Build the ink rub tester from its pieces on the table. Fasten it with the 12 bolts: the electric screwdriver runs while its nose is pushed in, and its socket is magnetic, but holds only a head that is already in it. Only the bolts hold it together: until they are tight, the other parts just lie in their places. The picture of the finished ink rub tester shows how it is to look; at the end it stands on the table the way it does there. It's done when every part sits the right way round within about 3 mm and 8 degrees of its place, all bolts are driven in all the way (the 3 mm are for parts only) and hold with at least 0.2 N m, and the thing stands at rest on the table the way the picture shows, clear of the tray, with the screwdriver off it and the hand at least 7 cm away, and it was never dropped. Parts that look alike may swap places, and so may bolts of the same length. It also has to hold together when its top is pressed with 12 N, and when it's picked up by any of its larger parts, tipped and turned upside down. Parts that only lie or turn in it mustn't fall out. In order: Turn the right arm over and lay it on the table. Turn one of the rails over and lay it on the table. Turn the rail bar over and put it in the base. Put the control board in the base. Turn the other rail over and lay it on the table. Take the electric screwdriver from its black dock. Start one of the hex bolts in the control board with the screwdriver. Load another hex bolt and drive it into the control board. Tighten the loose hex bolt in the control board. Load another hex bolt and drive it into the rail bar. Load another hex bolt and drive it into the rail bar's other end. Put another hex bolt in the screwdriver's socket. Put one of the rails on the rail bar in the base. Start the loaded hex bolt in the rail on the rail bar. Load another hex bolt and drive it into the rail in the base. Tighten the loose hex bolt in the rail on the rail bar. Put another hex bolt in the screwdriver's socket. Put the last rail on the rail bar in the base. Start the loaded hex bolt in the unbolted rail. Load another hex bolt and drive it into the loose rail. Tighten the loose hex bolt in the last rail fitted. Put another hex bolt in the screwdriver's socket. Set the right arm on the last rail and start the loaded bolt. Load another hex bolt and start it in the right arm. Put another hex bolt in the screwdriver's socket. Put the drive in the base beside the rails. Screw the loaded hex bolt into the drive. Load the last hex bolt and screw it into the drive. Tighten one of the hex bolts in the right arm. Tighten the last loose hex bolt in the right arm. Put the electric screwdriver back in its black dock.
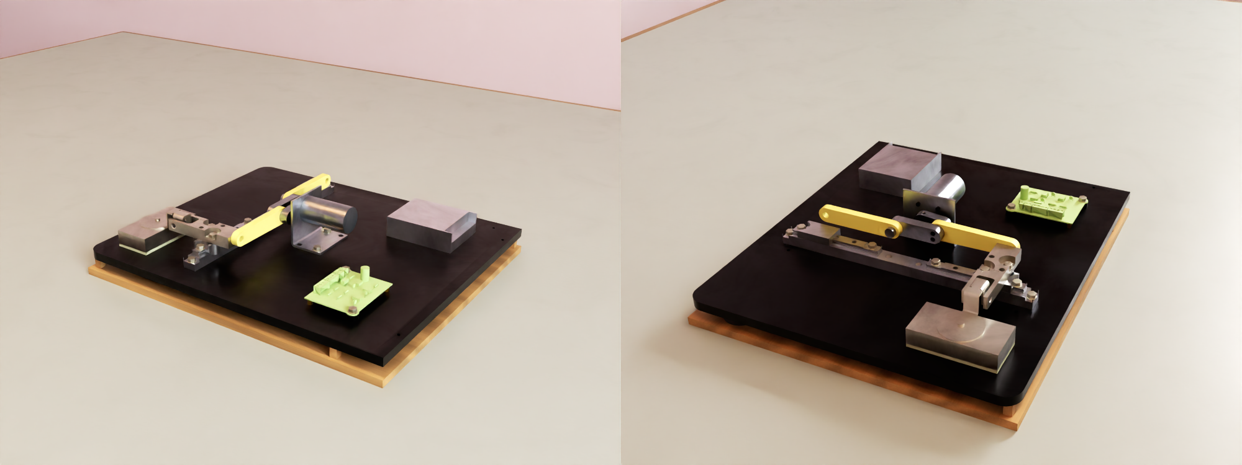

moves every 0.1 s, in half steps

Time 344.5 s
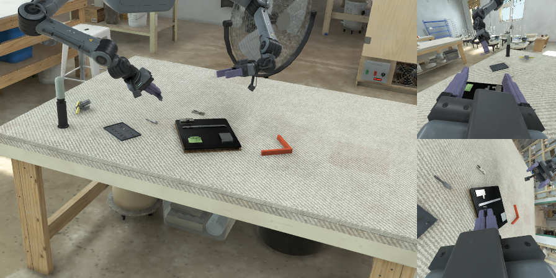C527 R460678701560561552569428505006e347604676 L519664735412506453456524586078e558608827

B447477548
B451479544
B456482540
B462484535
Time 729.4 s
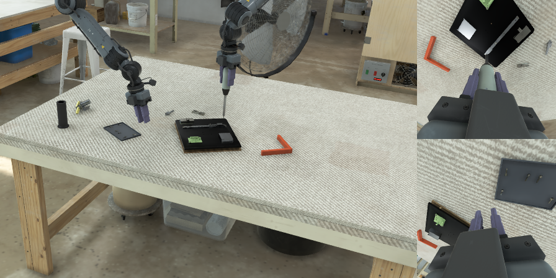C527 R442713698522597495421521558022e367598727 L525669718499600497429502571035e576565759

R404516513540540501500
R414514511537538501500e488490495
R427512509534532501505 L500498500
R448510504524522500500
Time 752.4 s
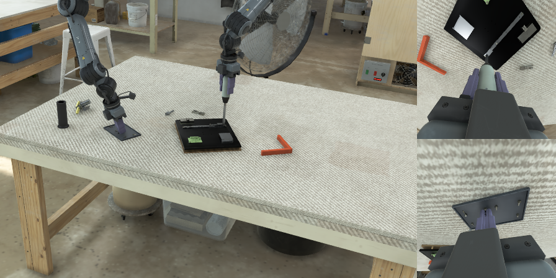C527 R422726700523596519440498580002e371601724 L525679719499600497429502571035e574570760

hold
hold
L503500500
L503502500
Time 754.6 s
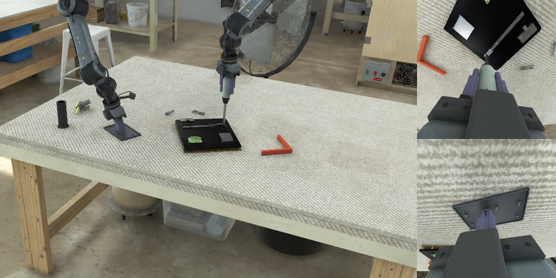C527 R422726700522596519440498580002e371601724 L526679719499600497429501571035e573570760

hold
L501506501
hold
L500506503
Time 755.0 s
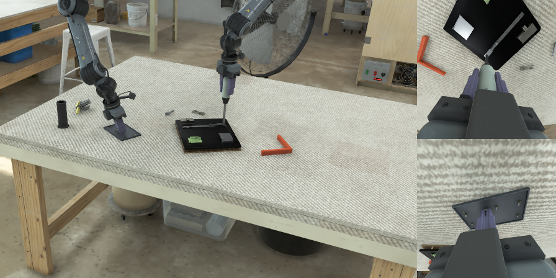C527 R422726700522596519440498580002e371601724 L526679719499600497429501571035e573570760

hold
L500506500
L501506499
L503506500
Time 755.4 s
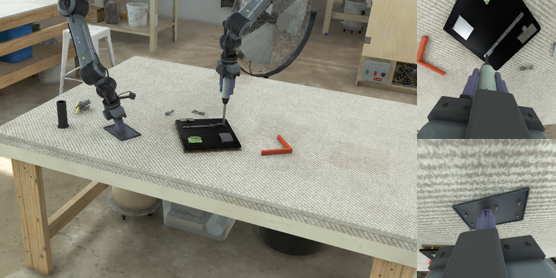C527 R422726700522596519440498580002e371601724 L525680718499600497429501571035e573571760

hold
hold
L501506501
hold
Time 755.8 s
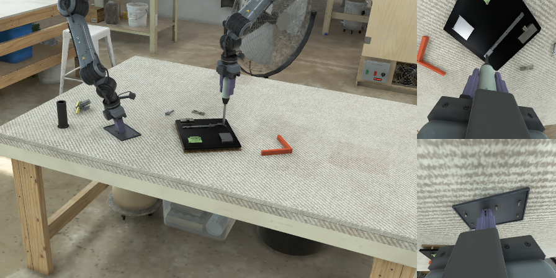C527 R422726700522596519440498580002e371601724 L526680718499600497429501571035e573571760

L501506501
hold
hold
hold
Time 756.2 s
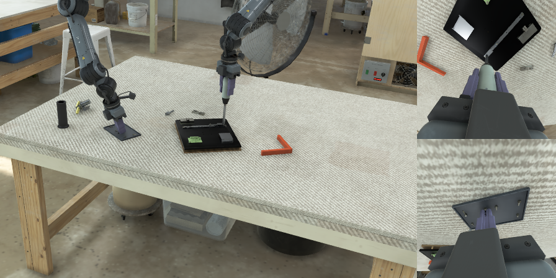C527 R422726700522596519440498580002e371601724 L526680718499600497429501571035e573571760

hold
hold
hold
hold
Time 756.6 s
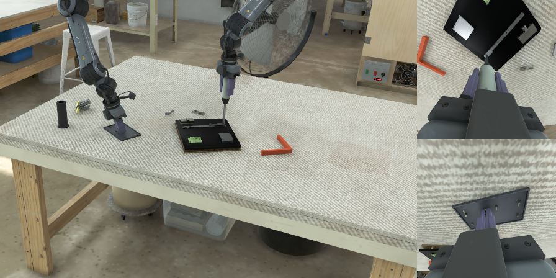C527 R422726700522596519440498580002e371601724 L526680718499600497429501571035e573571760

hold
hold
hold
hold
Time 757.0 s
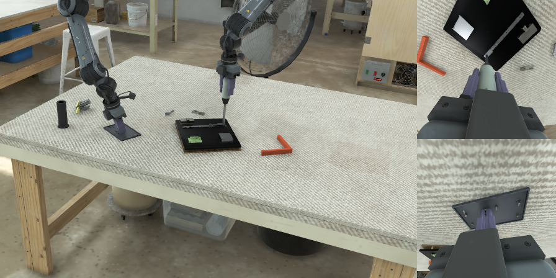C527 R422726700522596519440498580002e371601724 L526680718499600497429501571035e573571760

hold
hold
R500502503
R500492503 L501506501
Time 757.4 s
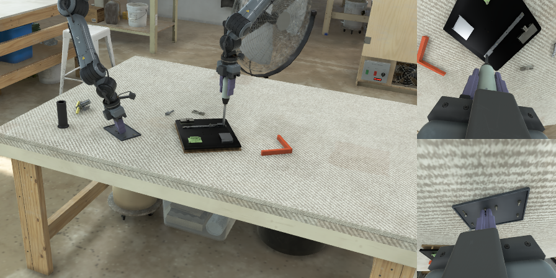C527 R422726701522596519440498580002e371601724 L526680718499600497429501571035e573571760

R500478503 L501508501
R503464497499496499500
R510460495494492497500 L500506503
R526470489488486495500
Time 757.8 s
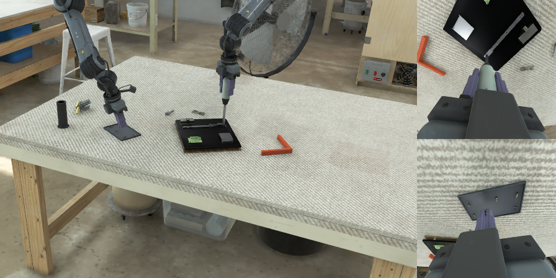C527 R423718700523596517437502578002e367597725 L525680719499600497429501571035e573571760

R539484484481480494500
R546492479478476494500 L501506501
R544494481477474493500
R547494481477474493500e501502487
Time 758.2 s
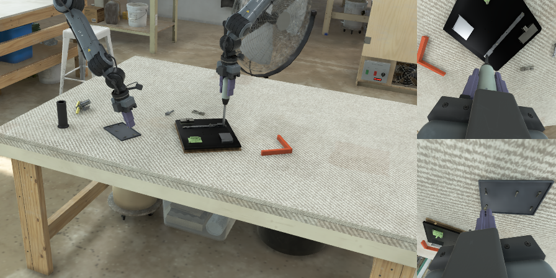C527 R433717695526596506424517563002e366597725 L525680719499600497429501571035e573571760

R547496481477474493500 L501506501
R547494481477474493500
R546494485477474493500
R546494485477474493500 L501506501
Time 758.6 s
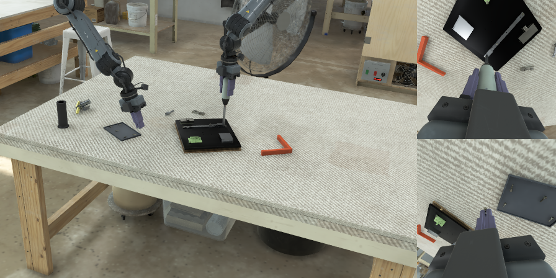C527 R443716691531595494415530542002e367598723 L526680719499600497429501571035e573571760

R546492485478474494500
R546490482478474494500 L503508500
R546490479477474493500 L501508501
R544492478478474491500
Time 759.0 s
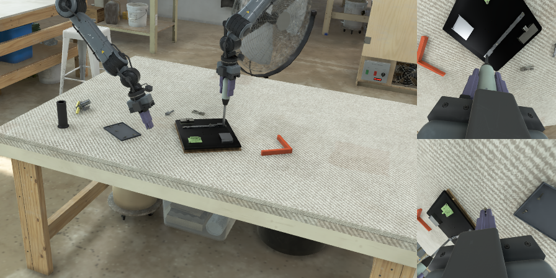C527 R454714686538591486410540518002e370600720 L526681718499600497429501571035e573571760

R544494481478474491500
R544494481477474493500
R546492482478474494500
R546492482478474494500
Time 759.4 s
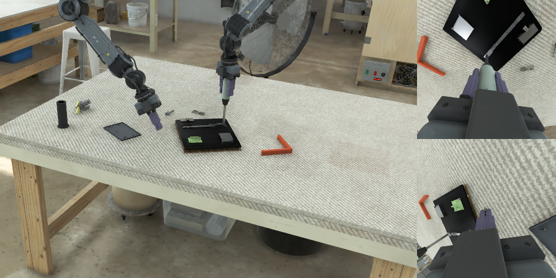C527 R464712682546586479411546493002e373602717 L526681718499600497429501570035e573571760

R546492482477474493500
R547490484477474493500
R549490485477474493500
R549490485478474494500
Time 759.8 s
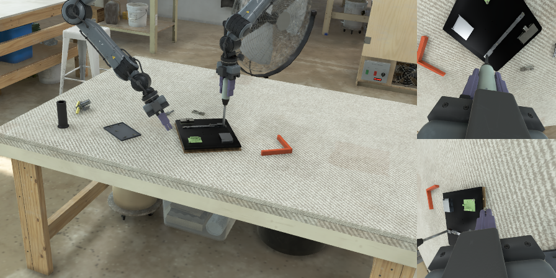C527 R475710677556579475418547467002e377604714 L525681718499600497429501571035e573571760

R547492484478474494500e521508474
R546492482478474491500
R546490482478474491500
R546490482478474494500
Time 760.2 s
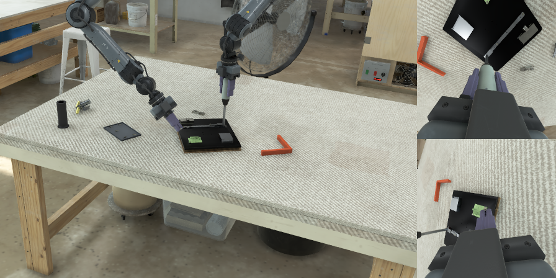C527 R485708673565571474430544444002e382606709 L525681718499600497429501571035e573571760

R547492481478474494500
R549492482477474493500
R548494486478474494500
R545496487478474494500
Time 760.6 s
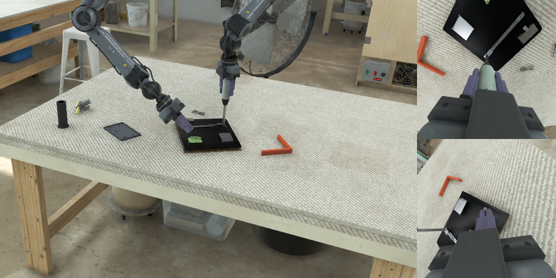C527 R496707669573564477445536424002e389608703 L525681718499600497429501571035e573571760

R543496485477474493500
R543498488478474491500
R543496488480474492500
R543492488478474494500
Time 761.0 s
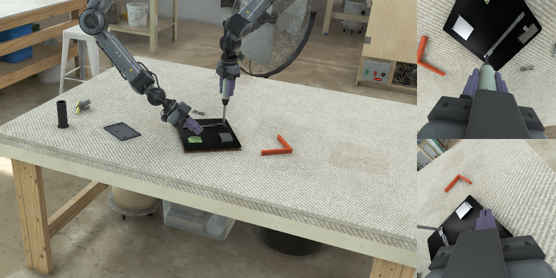C527 R506705666581556482464524410002e397610698 L526681718499600497429501571035e573571760

R545490489478474494500
R546490491478474494500
R546490491478476494500
R543490491478476494500
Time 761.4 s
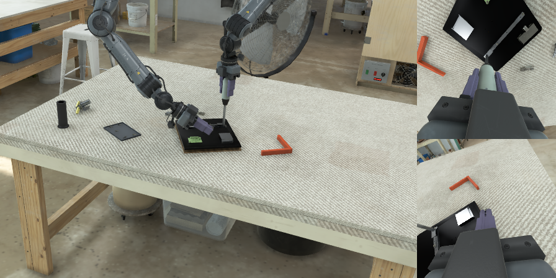C527 R517703664587549490483509402002e405610692 L526681718499600497429501571035e573571760

R536492493481478494500
R524494495487484496500
R514496497493492499500
L500506503
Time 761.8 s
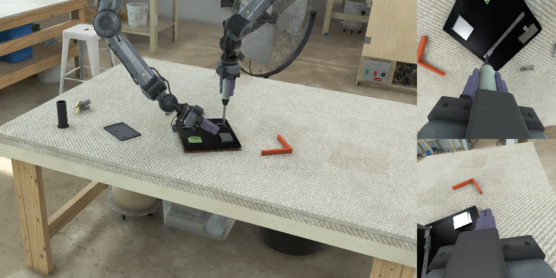C527 R522702662589546494493501400002e411609689 L526681718499600497429501571035e573571760

hold
hold
hold
hold
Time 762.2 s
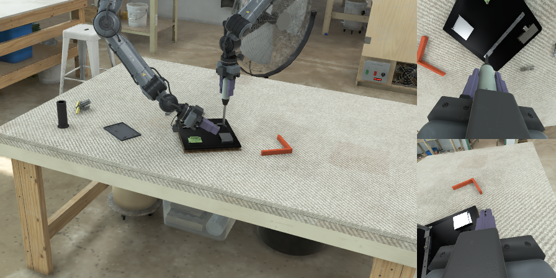C527 R522702662589546494493501400002e411609689 L525681719499600497429501571035e573572760

hold
hold
hold
hold
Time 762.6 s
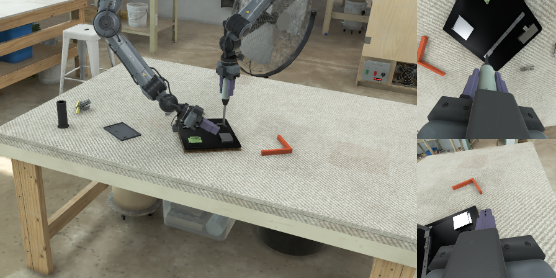C527 R522702662589546494493501400002e411609689 L525681719499600497429502571035e573572760

L501504501
L503496503
L503488503
L502484504
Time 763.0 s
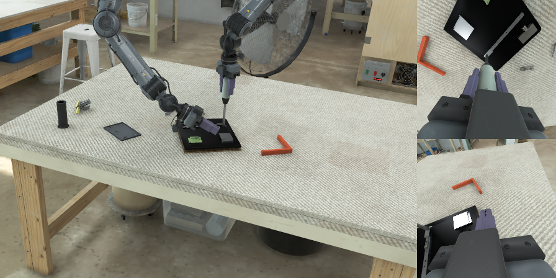C527 R522702662588546494493501400002e411609689 L526679719499600496429502571035e574571760

L503474503
L501460499e510474495
L500452500
L500460500
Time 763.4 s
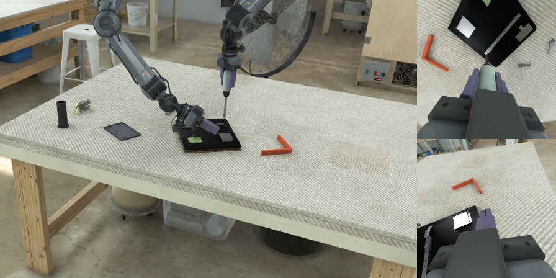C527 R522702662588546494493501400002e411609689 L526671719499600497429502571035e576566760

L499474501
L499486501
hold
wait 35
L499498499500502500500
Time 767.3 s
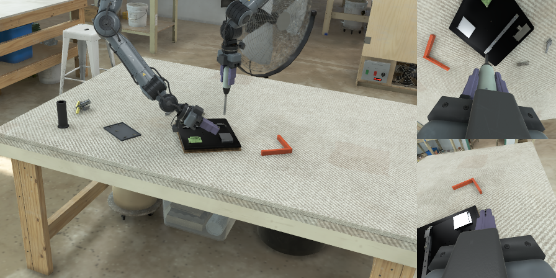C527 R522702662588546494493501400002e412609689 L526669719499600497429502571035e577565760

L496498499500508500500
L490498496500516500500
L481500494500526500500
L476500491500538500500
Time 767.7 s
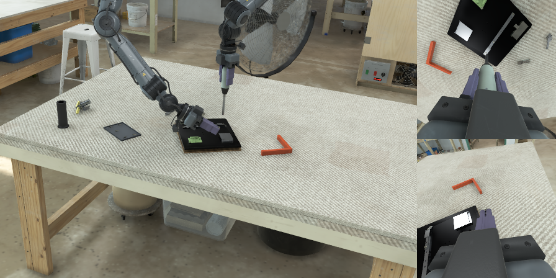C527 R522702662588546494493501400002e412609689 L524669719499600497438502579035e575565758

L471498490500546500500e480488471
L470498489500550500500
L470498489500552500500
L468498490500550500500
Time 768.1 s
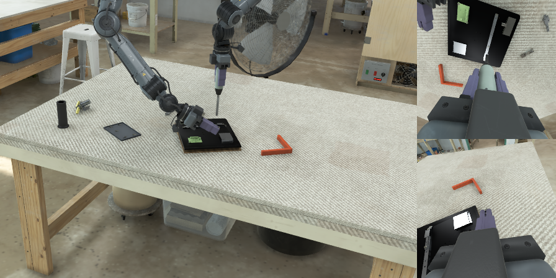C527 R522702662588546494493501400002e412609689 L517669717498600498472502596035e570563752

L471498490500544500500
L477498493500534500500
L486498495500522500500e487490485
L493498499500512500500
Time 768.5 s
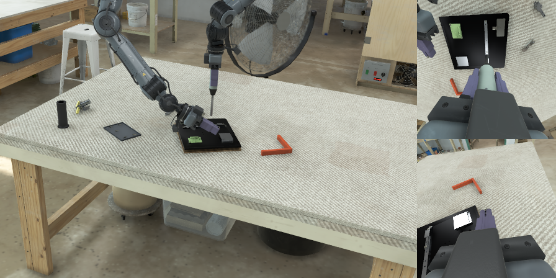C527 R522702662588546494493501400002e412609689 L513669716497600498498502600035e566561747

hold
hold
L499498499
hold
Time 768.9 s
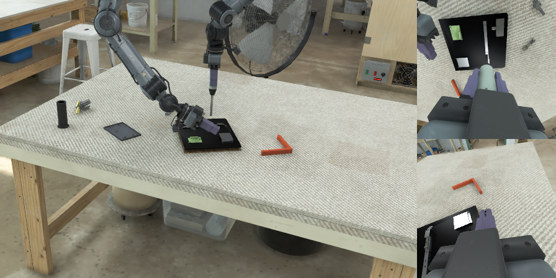C527 R522702662589546494493501400002e412609689 L513669716497600498500502600035e566561747

hold
hold
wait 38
L500506500
L501518501
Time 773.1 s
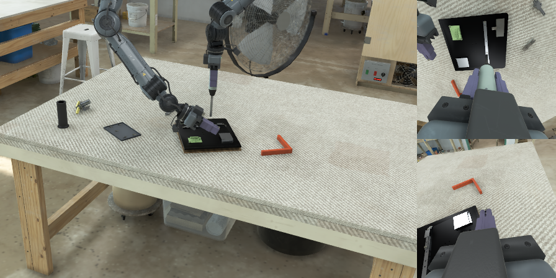C527 R522702662588546494493501400002e412609689 L512670716497600498500502600035e566561747

L501528501
L503532500
L503528500
L501518499
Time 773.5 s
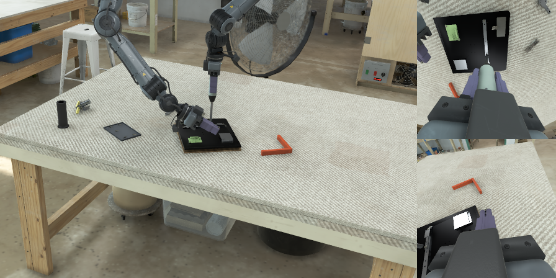C527 R522702662588546494493501400002e412609689 L513677716497600499500501600035e564565748

hold
L500500500
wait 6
L499500499
L499502499
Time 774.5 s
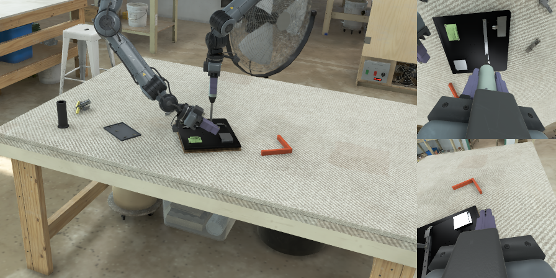C527 R522702662588546494493501400002e412609689 L513678716497600498500502600035e563566748

L499502501
L499504501
L500504500
L500504500
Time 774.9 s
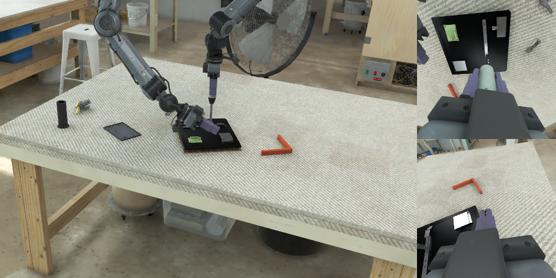C527 R522702662588546494493501400002e412609689 L513679716497600499500501600035e563567748

L500506500
L500508500
L501508499
hold
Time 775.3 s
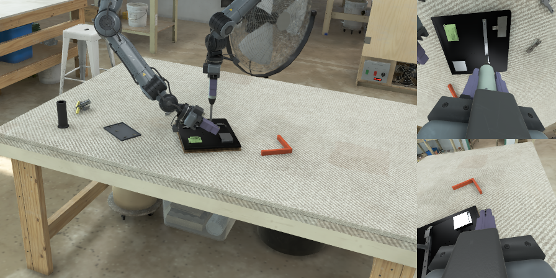C527 R522702662589546494493501400002e412609689 L513680716497600499500501600035e563567748

L500506500
R500500500
L500506500
hold
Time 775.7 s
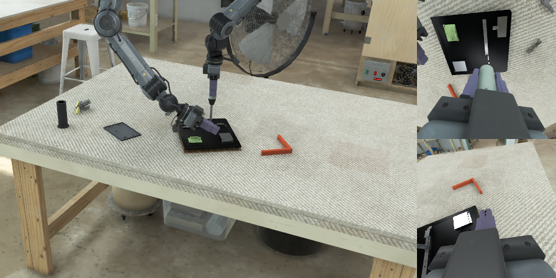C527 R522702662588546494493501400002e412609689 L513680716497600499500501600035e562568748

hold
L500506503
hold
L500506500
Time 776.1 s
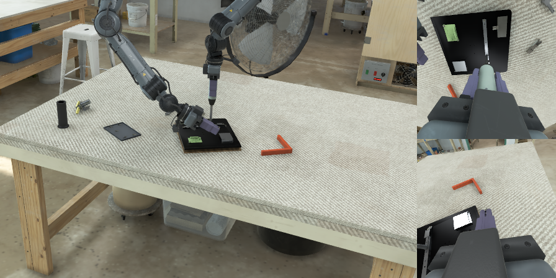C527 R522702662589546494493501400002e412609689 L513680716497600499500501600035e562568748

hold
hold
L500506503
hold
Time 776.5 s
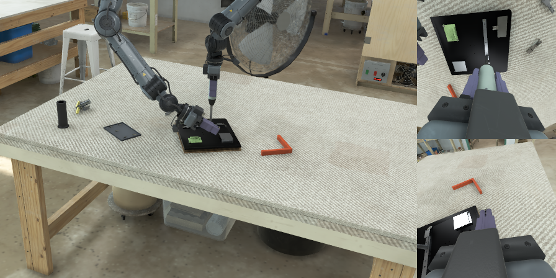C527 R522702662589546494493501400002e412609689 L513680716497600499500501600035e562568748

hold
hold
L500508500
hold
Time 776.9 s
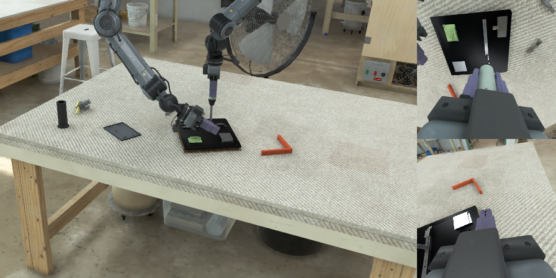C527 R522702662589546494493501400002e412609689 L513681716497600499500501600035e562568748

hold
hold
hold
hold
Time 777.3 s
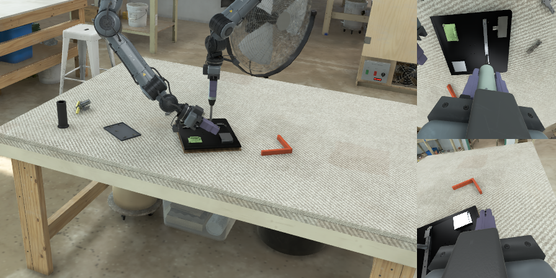C527 R522702662588546494493501400002e412609689 L513681716497600499499501600035e562568748

hold
hold
hold
hold
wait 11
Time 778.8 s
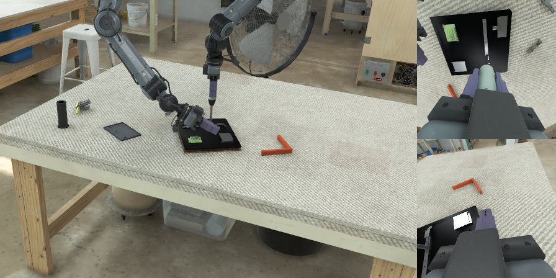C527 R522702662589546494493501400002e412609689 L513681716497600499500501600035e562568748

L500498503
L500490503
L500484503
L501476501
